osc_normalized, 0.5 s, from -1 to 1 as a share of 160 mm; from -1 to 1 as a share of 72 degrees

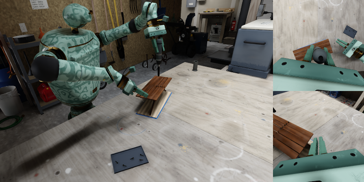R 574 -154 176, 75 28 -60, 47 -86 19, 6. L 615 14 367, 31 -26 -92, -64 -77 0, 31. Base. Camera 782 -847 601, -30 82 -48, 95 31 -6

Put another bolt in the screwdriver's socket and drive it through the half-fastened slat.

[0.025, -0.698, -0.222, -0.154, 0.233, -0.148, 0.71, 0.014, -0.014, 0.036, 0.000, 0.000, 0.000, 1.00, 0.000, 0.000, 0.000]
